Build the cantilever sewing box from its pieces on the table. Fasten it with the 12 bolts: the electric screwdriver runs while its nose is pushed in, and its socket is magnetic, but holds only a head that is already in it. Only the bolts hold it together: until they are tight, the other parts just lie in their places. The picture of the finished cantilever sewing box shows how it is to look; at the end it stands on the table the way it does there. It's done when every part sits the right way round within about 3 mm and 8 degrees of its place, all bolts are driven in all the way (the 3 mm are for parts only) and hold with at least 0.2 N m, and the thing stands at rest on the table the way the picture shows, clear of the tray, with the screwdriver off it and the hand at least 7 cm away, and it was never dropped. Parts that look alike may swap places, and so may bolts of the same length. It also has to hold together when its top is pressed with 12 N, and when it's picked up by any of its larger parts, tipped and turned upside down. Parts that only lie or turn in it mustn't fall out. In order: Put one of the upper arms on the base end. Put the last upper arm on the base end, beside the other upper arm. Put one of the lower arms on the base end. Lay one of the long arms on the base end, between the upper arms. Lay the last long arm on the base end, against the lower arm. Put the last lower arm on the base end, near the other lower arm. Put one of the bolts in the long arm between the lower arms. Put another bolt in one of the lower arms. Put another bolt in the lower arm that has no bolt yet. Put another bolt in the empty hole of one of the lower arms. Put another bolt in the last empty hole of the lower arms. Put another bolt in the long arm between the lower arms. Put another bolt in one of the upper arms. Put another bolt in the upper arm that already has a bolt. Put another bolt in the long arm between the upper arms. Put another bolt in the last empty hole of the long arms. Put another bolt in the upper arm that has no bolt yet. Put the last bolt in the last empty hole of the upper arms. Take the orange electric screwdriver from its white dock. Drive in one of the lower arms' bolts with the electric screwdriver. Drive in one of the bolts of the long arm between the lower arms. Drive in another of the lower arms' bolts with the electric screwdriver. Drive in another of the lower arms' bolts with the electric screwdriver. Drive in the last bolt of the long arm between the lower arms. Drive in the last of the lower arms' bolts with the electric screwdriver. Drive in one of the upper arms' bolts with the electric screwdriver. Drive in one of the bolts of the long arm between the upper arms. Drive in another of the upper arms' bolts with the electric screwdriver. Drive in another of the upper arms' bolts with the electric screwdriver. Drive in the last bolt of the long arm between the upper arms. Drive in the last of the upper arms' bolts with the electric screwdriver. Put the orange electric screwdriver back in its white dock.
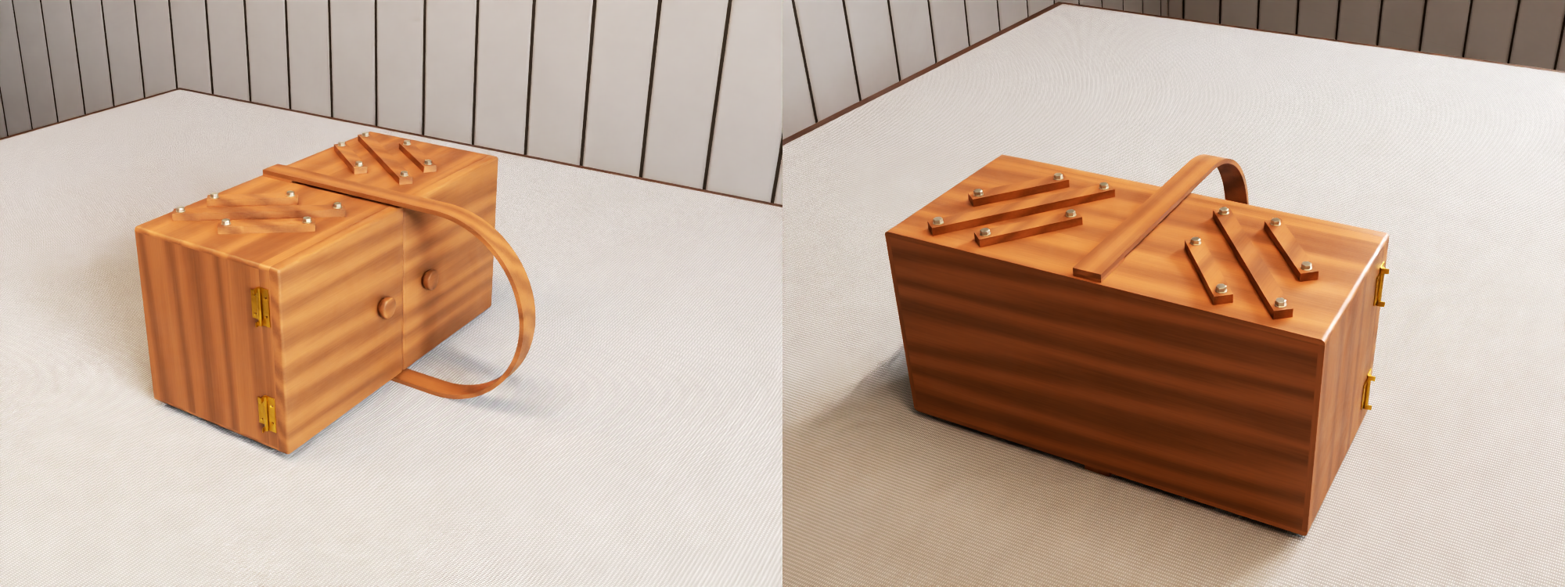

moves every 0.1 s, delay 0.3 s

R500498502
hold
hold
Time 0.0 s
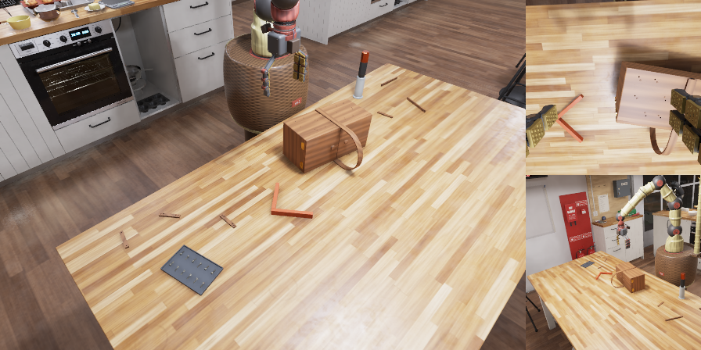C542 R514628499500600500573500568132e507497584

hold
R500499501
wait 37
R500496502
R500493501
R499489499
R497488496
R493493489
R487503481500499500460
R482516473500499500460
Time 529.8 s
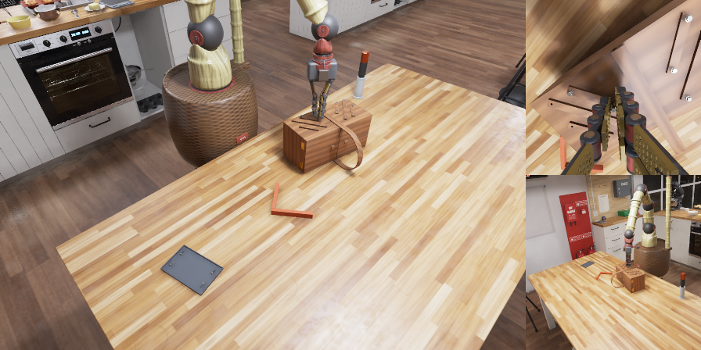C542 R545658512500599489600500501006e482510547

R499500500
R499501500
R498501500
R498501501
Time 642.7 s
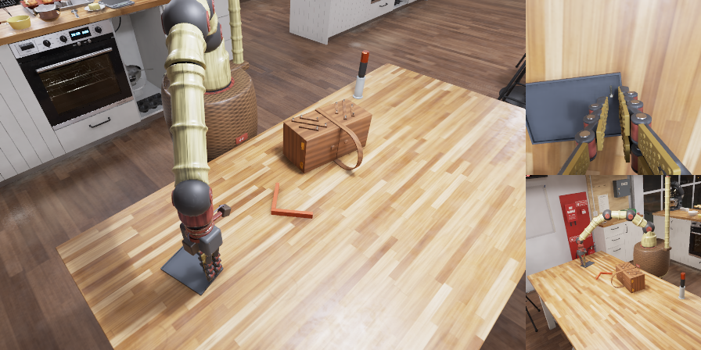C542 R461695379499600500579501439014e454564464

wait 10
R500498501500499500497
hold
R500498502500500500507
R499500502500498500500
R498502503500494500500
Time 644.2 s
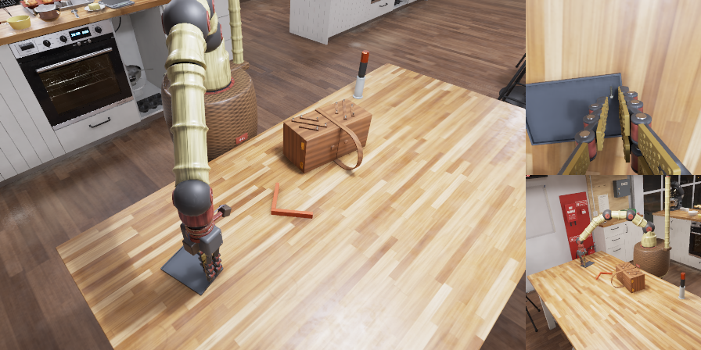C542 R461696379499600500579501439014e454564464

R498504503
R498503502
R499502501499499500500
hold
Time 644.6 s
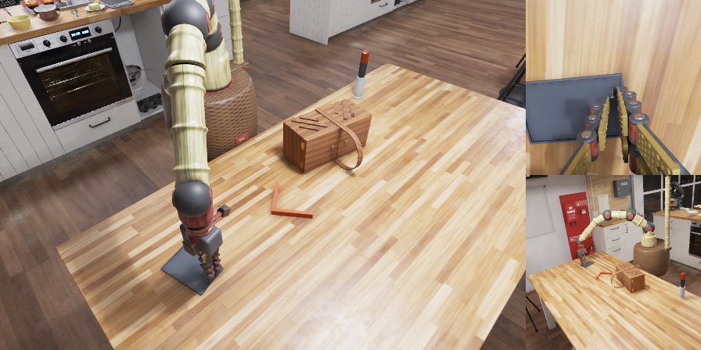C542 R460696379499600500582501442011e454565463

R499499502
R498499503
R498499503
R498498503
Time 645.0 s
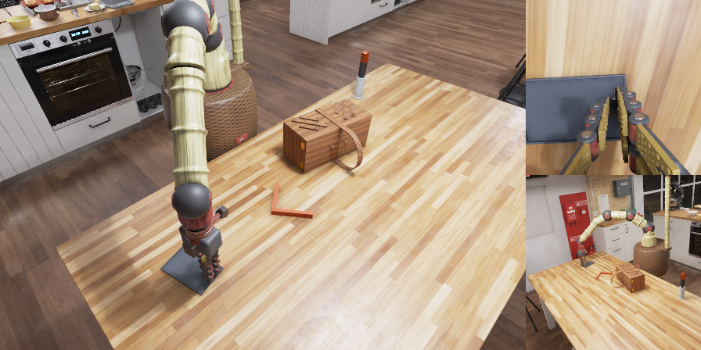C542 R460698379499600500583500445011e453565463

hold
R499498503
hold
R499499502
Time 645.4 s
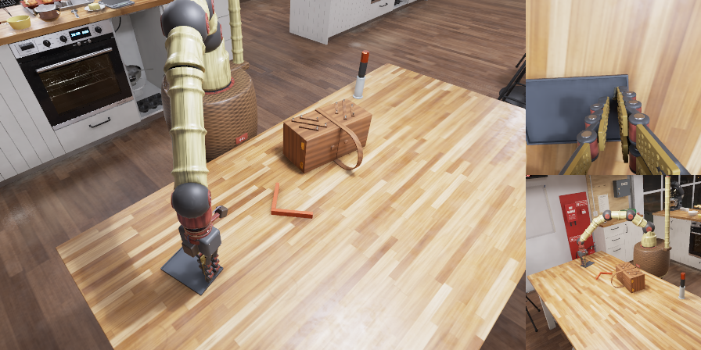C542 R459698380499600500583500445011e453565463

R499499501
R499500501
R500500501
hold
